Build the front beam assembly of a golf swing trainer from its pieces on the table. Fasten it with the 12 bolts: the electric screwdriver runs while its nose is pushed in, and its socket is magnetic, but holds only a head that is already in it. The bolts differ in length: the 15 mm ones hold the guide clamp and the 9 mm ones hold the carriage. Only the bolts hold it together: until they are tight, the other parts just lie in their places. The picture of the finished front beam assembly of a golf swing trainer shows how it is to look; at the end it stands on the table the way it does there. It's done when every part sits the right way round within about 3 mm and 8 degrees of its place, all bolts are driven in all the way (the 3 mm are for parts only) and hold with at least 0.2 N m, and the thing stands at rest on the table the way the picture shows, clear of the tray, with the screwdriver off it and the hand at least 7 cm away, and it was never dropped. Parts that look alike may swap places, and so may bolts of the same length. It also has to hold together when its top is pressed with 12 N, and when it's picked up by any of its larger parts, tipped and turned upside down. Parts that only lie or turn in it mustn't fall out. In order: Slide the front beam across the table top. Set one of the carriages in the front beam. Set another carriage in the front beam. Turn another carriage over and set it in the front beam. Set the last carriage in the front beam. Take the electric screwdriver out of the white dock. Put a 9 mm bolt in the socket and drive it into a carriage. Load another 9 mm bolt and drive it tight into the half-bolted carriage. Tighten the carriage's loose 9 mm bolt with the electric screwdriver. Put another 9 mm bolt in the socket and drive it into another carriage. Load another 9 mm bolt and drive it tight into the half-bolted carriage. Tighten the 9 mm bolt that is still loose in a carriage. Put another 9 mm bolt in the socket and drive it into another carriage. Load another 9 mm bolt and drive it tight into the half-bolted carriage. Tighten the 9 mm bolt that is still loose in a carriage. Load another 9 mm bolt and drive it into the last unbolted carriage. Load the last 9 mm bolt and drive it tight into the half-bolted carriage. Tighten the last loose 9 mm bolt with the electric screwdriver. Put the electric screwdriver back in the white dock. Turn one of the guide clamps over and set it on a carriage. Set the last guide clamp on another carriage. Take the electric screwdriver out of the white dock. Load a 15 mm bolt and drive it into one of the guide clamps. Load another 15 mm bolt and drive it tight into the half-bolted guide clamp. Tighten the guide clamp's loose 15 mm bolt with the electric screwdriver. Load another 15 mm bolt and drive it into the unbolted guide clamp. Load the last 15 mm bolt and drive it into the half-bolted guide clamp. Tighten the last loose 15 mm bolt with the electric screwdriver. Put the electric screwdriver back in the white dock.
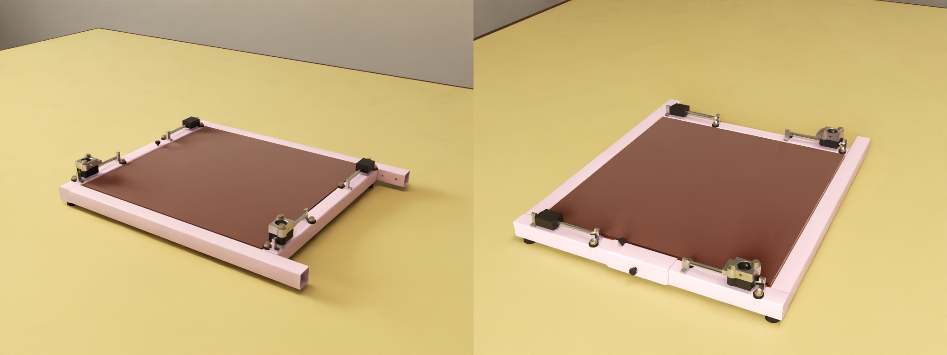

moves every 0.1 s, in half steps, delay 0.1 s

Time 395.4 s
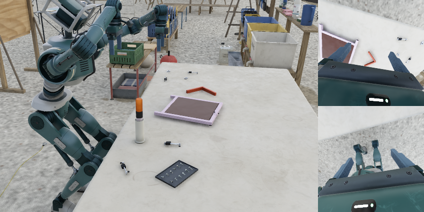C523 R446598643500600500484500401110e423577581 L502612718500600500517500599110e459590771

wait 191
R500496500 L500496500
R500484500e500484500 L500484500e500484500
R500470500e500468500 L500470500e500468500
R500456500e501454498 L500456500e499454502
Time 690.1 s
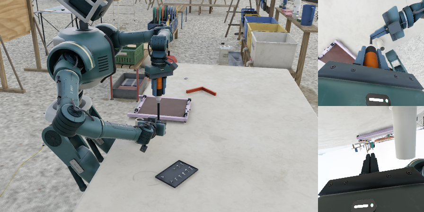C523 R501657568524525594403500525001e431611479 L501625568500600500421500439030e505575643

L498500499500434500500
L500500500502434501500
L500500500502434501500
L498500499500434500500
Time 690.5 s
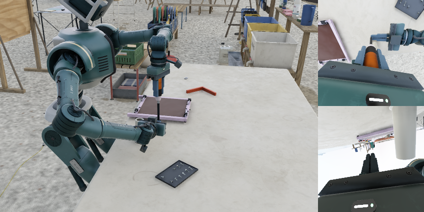C523 R501657568524525594403500525001e431611479 L501625568500600500458500409030e505574642

L498500499500446500500
L500500500500476500500
L500500500500502500500
L500500500500508500500
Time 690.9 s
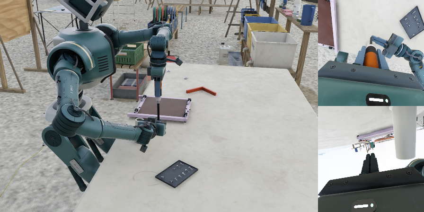C523 R501657568524525594403500525001e431611479 L501625568500600500486500401030e505573642

hold
hold
hold
hold
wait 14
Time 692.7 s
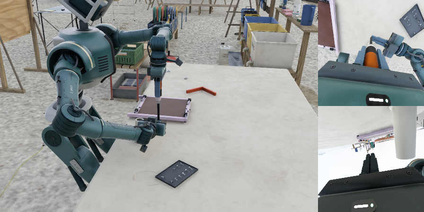C523 R501657568524524594403500525001e430611479 L501625568500600500483500401030e505573642

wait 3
L499498502
R500500500501500498514
R500500500501500498506
hold
L498494499
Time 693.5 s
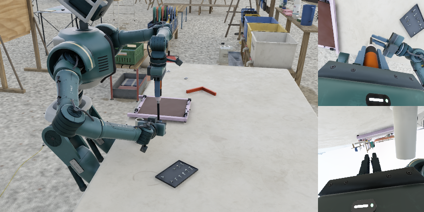C523 R501657568524524594403501525004e430612479 L501625568500600500483500401030e505573643

L498488499
L498478499
L500474500
L500478500
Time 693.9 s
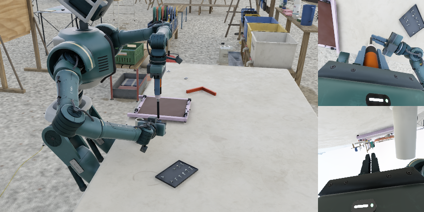C523 R501657568524524594403500525004e430612479 L500621568500600500483500401030e504571642

L500484500
hold
L500496500
hold
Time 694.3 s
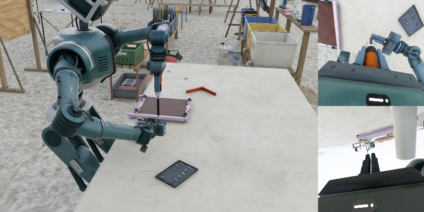C523 R501657568524524594403500525004e430612479 L500619568500600500483500401030e504570642

hold
hold
hold
hold
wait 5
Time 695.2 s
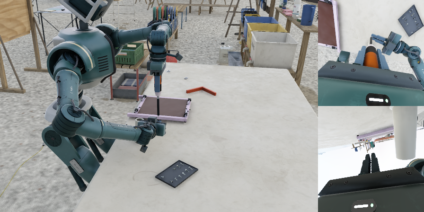C523 R501657568524524594403500525004e430612479 L500619568500600500483500401030e504570642

hold
hold
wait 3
R497500496 L500496500
R495498488 L498492499
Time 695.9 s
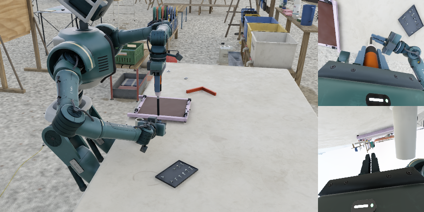C523 R501657567524524594403500525004e430611479 L500619568500600500483500401030e504570642

R494496477497500501500 L500488500
R497494464494498499505 L503488504
R506498451483496493500 L510494519
R518504437471492487500 L515500535
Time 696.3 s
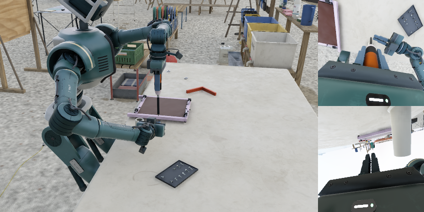C523 R500656560524529593403504524008e427608478 L501617569500600500483500401030e504569644

R530510428456486481500 L522504555
R539512419446482478500 L529506573
R548514415440478477500 L532508583
R553514415439474478500e545472506 L533508586e506504585
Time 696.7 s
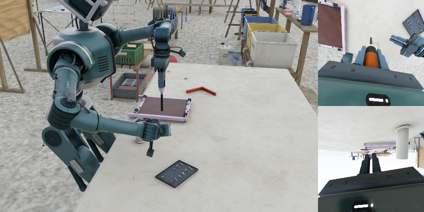C523 R507658545520554582403522509008e430602477 L506619581500600500483500401030e507571658

R553514415437468482500 L537508588
R549512413438466485500 L537506588
R543516416441464486500 L536508590
R538522421444462490500 L535510591
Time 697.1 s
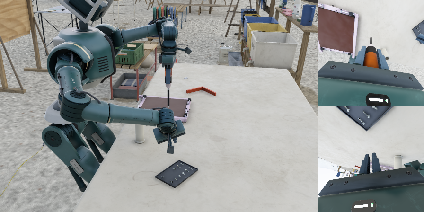C523 R518661527513583554409532474008e441597480 L514621600500600500483500401030e507573677

R534532425446460496500 L537512591
R535540428445460500500 L537512591
R529544434451462503500 L536508590
R524544443457464504500 L535506591
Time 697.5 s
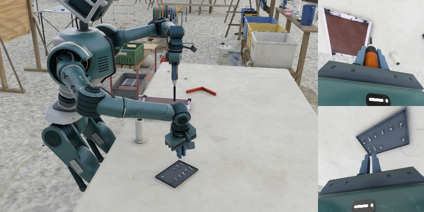C523 R525668510505598520422516439008e453597485 L522623620500600500483500401030e503576694

R517534459469474503500 L536508590
R512524477480484503500 L540510590e468508560
R506512489490492501500e513498509 L539510592
L536508592500500500500
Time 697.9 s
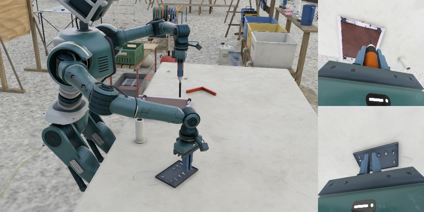C523 R529674502500600500433500425008e458597489 L530626639500600500483500401030e496579708

L534510593
R499504502 L537510591
L536510585
L533512582
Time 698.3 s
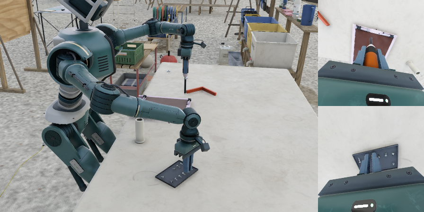C523 R529675502500600500434500425008e459597489 L538628659500600500483500401030e489581717

L529522573
L525530559
L518532539
L508526523
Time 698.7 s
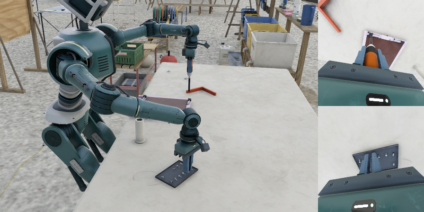C523 R529675502500600500434500425008e459597489 L544634674499600500483500401030e485584721

L501516510
L501510503
hold
hold
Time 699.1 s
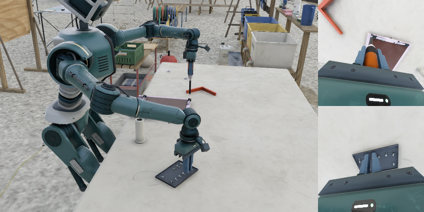C523 R529675502500600500434500425008e459597489 L544637676500600500483500401030e485585721

hold
hold
hold
hold
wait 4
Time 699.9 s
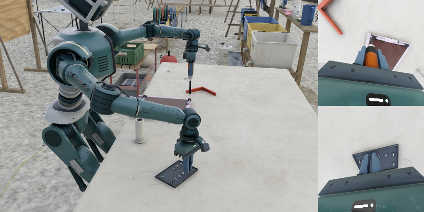C523 R529675502500600500434500425008e459597489 L544637675500600500483500401030e485585721

hold
hold
hold
hold
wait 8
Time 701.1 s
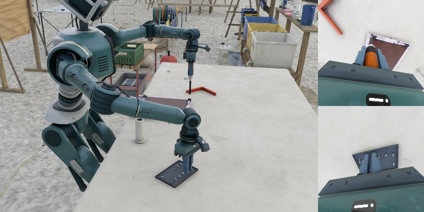C523 R529675502500600500434500425008e459597489 L544637675500600500483500401030e485585721

hold
hold
hold
hold
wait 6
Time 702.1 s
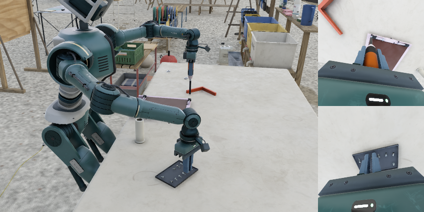C523 R529675502500600500434500425008e459597489 L544637675500600500483500401030e485585721

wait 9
L501500498
L504504497
L505510498
L506516501
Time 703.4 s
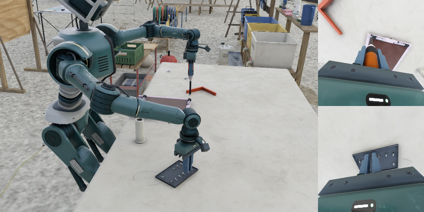C523 R529675502500600500434500425008e459597489 L545638675500600500483500401030e486586721

L506516501
L505514498
L502510496
L498508499
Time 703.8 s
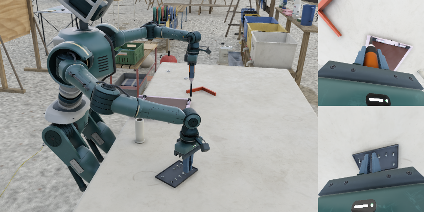C523 R529675502500600500434500425008e459597489 L546642675500600500483500401030e486587720

hold
L500500500
hold
L500498500
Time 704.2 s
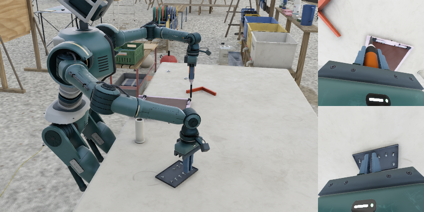C523 R529675502500600500434500425008e459597489 L546643675500600500483500401030e486587720

hold
hold
L500500500
L500504500
hold
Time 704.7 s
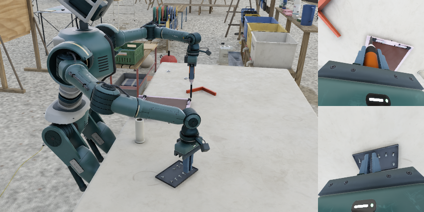C523 R529675502500600500434500425008e459597489 L546643675500600500483500401030e486587720

hold
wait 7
L500500500
L500502500
hold
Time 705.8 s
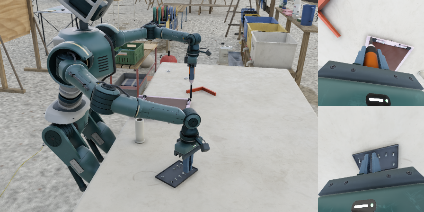C523 R529675502500600500434500425008e459597489 L546643675500600500483500401030e486587720

hold
hold
hold
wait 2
Le501518498
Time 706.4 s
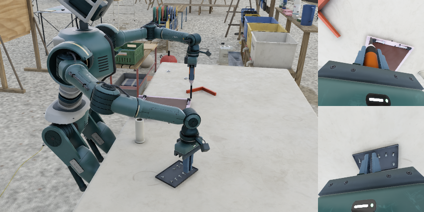C523 R529675502500600500434500425008e459597489 L546644675500600500483500401030e486587720

hold
hold
L500496500
L497504501
